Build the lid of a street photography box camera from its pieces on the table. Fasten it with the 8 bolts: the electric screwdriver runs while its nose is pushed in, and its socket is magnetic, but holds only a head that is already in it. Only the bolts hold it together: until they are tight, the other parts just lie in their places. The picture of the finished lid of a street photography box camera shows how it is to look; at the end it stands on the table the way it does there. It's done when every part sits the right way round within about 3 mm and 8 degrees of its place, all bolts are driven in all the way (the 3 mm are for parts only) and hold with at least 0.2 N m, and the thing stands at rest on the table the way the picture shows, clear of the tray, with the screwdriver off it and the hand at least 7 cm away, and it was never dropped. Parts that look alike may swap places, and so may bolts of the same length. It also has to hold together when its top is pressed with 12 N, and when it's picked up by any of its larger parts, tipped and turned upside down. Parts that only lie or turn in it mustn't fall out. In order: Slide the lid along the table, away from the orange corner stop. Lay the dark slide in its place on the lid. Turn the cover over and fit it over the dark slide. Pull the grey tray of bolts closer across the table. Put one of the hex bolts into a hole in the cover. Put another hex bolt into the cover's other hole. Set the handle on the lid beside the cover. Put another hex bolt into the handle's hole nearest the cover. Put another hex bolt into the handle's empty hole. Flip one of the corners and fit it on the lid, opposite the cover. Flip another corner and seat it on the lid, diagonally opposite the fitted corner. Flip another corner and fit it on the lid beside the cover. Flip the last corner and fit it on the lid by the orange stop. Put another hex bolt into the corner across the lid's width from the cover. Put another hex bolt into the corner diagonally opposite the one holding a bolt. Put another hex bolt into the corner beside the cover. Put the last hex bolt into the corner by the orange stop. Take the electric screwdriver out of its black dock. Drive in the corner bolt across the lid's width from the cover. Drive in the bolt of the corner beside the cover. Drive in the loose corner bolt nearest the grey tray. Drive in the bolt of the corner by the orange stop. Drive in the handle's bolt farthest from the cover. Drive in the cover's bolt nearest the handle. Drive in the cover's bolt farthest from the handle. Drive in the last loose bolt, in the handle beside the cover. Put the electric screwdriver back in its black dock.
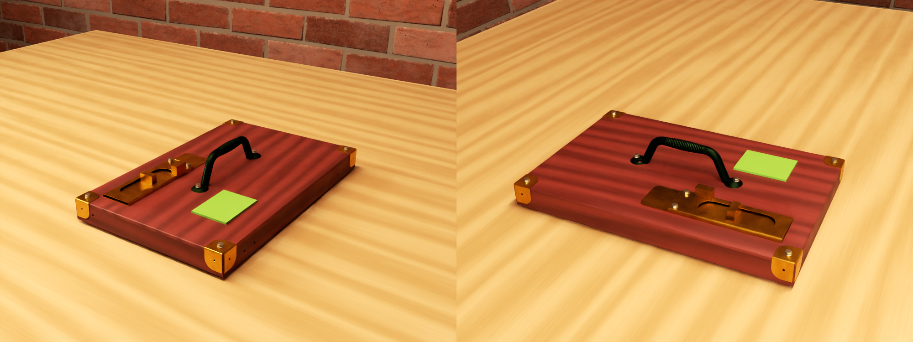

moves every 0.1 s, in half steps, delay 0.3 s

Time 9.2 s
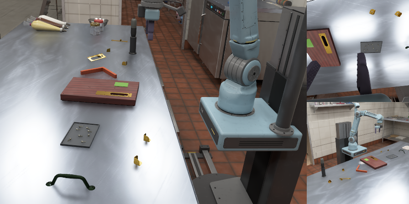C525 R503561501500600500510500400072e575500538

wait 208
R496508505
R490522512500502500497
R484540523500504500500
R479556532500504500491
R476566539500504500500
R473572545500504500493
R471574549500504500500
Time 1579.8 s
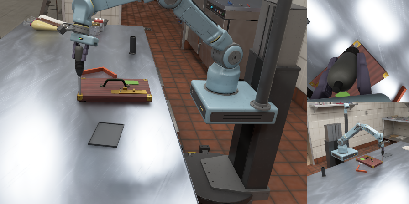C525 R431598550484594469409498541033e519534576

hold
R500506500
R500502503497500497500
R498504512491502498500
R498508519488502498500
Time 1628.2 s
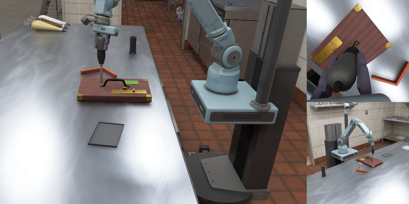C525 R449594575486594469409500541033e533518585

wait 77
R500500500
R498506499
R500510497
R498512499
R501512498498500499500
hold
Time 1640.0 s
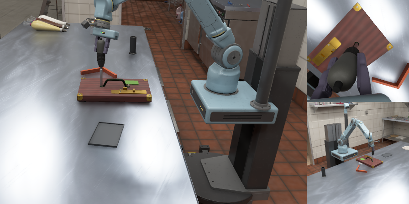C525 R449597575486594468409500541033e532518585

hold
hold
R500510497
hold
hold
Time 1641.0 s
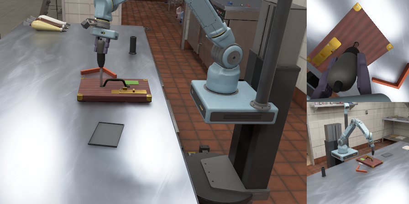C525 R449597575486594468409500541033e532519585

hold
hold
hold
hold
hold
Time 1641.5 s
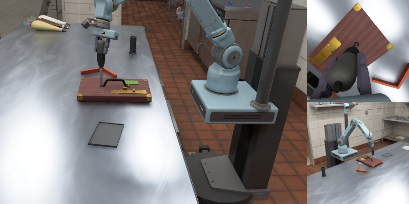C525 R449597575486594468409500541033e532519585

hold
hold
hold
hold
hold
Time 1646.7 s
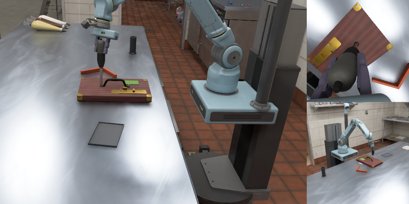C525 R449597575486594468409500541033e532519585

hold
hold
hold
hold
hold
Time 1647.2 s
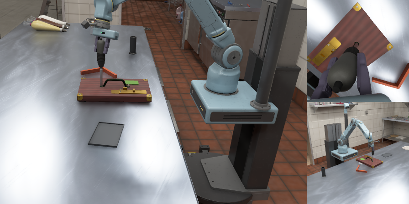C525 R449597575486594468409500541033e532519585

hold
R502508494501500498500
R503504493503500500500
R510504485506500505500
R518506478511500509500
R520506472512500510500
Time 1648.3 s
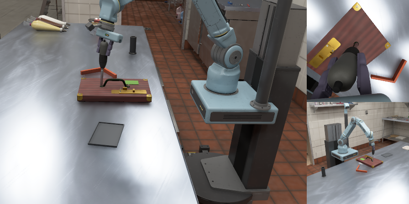C525 R453597570476595481410486541033e539515579

R520510478512500507500
R516512480512500507500
R514512483511500506500
R511510486509500505500
R508508491507500503500
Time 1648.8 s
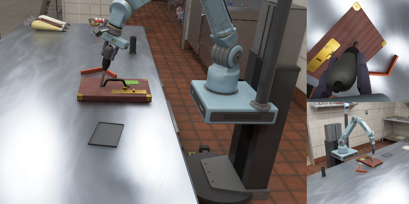C525 R458598564464593495413468537033e548512571

R505502494
R503494497500500500500
R501488498500500500500
R501476498
R501464498
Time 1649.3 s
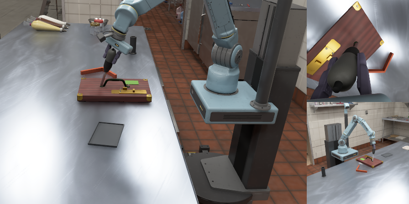C525 R460599561459591503415460534033e552513564

R505450504495500496500
R511436509488502490500
R519436518480502484500
R528452523474502479500
R533478526471500476500
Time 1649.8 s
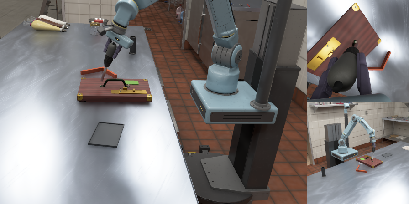C525 R461591560460592502414462534033e555511567

R534500528472500477500
R529526524474498481500
R522550518475498483500
R511554512484498487500
R505542504
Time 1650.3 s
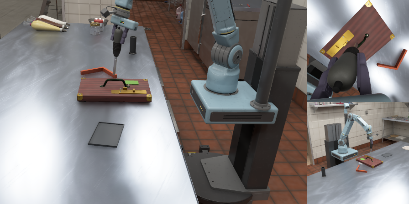C525 R468582567477595480410487542033e556506580

R503522500
hold
hold
hold
hold
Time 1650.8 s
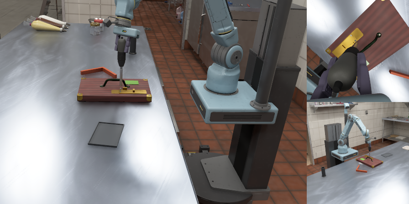C525 R471593569486594469409500541033e551507582

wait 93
R503500497
R506500489503500503500
R511500480508500506500
R513498474509500508500
R510498475508502506500
R505500484506502505500
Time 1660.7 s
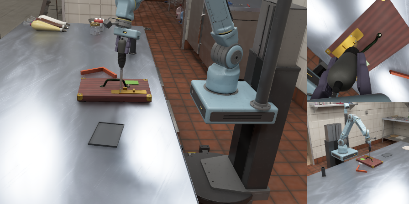C525 R472594567484594471409497541033e552507582

R503502493503500503500
hold
hold
hold
hold
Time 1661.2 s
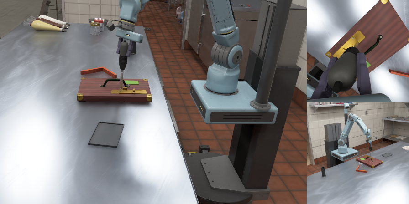C525 R474594563480595476409491541033e556506579

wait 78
R500504500
R498508499
R498510499
R500510500
R502510501
hold
R500508500
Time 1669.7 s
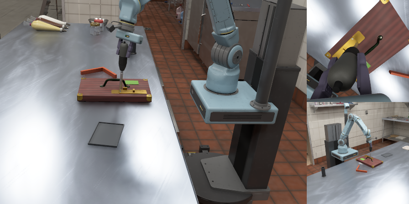C525 R473595563479595476409491541033e555507578

hold
hold
R502508501
R499510504497500497500
R495510509495500493500
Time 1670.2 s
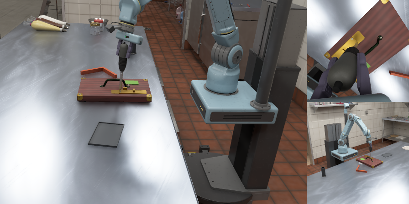C525 R473596563479595476409490541033e555507578

R491508511492500491500
R491508514492500491500
R493510512494500492500
R494510511495500493500
hold
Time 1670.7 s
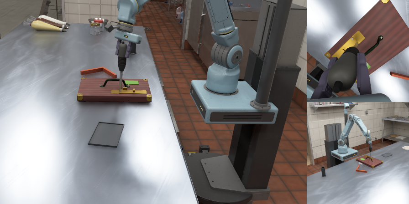C525 R472596565482594472409495541033e552508580

hold
R501510498
hold
hold
R502510501
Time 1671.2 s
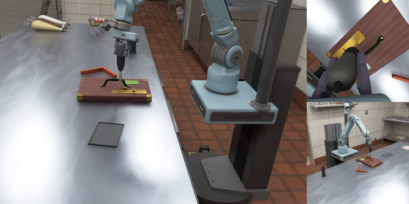C525 R471596567486593467409500541033e549509582

hold
hold
hold
hold
R500510500
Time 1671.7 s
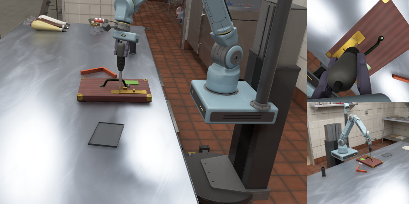C525 R471597567486593467409500541033e549509582

hold
hold
hold
R502510501
hold
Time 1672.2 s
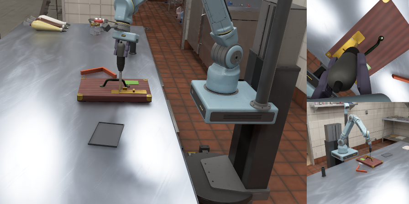C525 R471597567486593467409501541033e549509581

hold
R500510500
hold
hold
R502510501
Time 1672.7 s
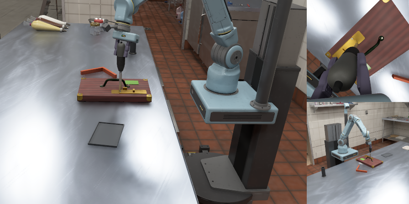C525 R471597567486593467409501541033e549509582

hold
hold
R501512498
hold
R502510501
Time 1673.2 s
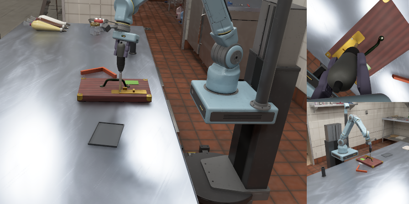C525 R471597567486593467409501541033e549509582

hold
hold
hold
hold
hold
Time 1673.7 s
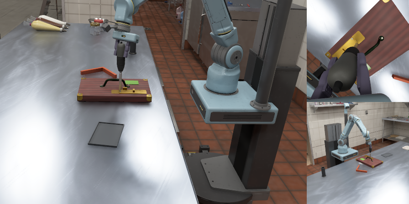C525 R471597567486593467409500541033e549509581

hold
hold
R500512500
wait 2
R502510501
hold
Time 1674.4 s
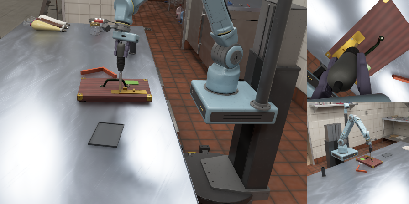C525 R471597567486593467409501541033e549509581

hold
hold
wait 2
Re494500513
hold
R502510501
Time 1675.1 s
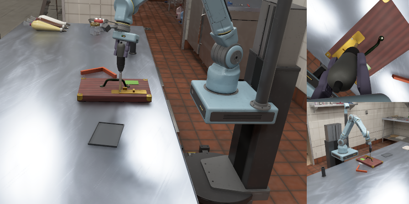C525 R471597567486593467409501541033e549509581

hold
hold
hold
hold
hold
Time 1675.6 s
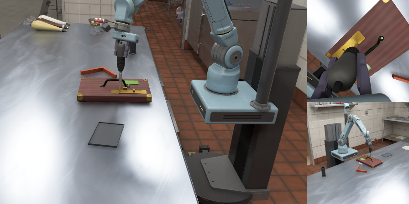C525 R471597567486593467409500541033e548508584

hold
hold
hold
hold
hold
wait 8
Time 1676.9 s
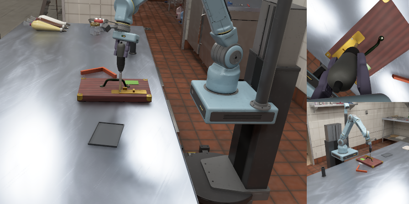C525 R471597567486593467409500541033e548508584

hold
hold
hold
hold
hold
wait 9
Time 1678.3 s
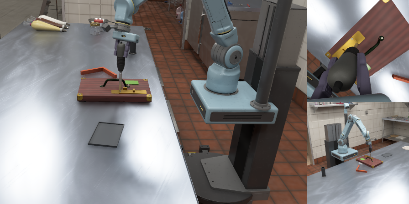C525 R471597567486593467409500541033e548508584

hold
hold
hold
hold
hold
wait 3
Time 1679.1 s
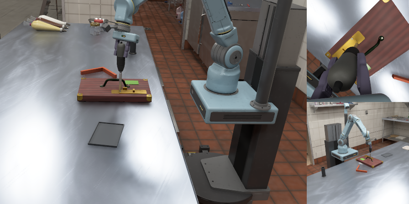C525 R471597567486593467409500541033e548508584

hold
hold
hold
hold
hold
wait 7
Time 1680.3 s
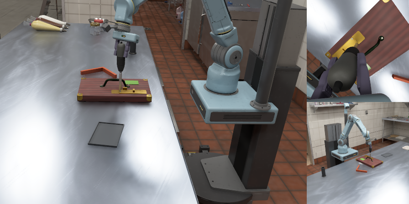C525 R471597567486593467409500541033e548508584

hold
hold
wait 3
R500508500
R501504498
R503502493506500499500
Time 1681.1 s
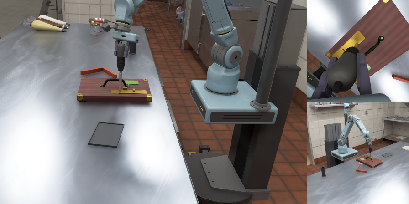C525 R471597567486593467409500541033e548508584

R504502483513500500500
R504504473518500500500
R505508468520500501500
R507510469517500501500
R506510471517500501500
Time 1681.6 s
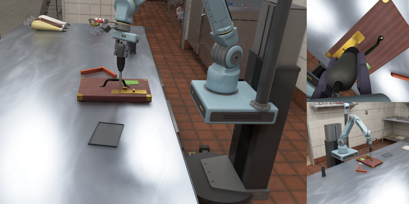C525 R471596564485595474409497541033e550508582

R504510470517502501500
R506512471517502501500
R504512473517500501500
R503512474517500501500
R504514480516500500500
